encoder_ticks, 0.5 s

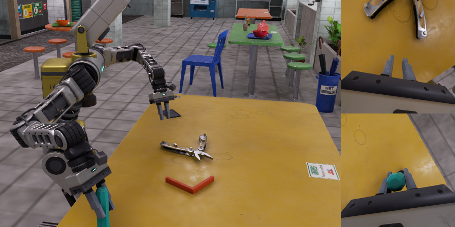R joints 122 123 -95 76 -104 80 -18, 177 -757 177, 40 -24 -88, -52 -86 0, 30. L joints 86 51 -99 124 -104 64 15, 383 115 103, 16 -27 -95, -87 -49 -1, 23. Torso joints 372. Base. Camera 271 -1623 747, 7 94 -34, 100 -7 1
3440,3452,966,2917,860,2960,1843,30,3023,2626,922,3458,860,2773,2221,23,372,0,0,2048

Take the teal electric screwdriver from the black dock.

3399,3421,1053,2914,868,3022,1857,20,3022,2627,922,3459,860,2772,2221,23,372,0,0,2048
